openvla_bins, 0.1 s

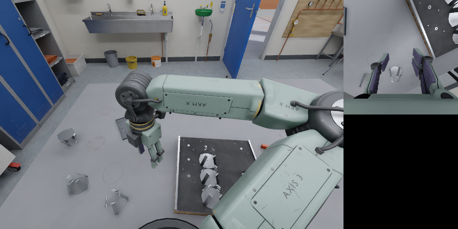R -75 131 491, 1 74 67, 80 39 -45, 58. Base. Camera 558, 0 -74 -67

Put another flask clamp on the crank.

110 130 126 128 124 124 124 128 128 128
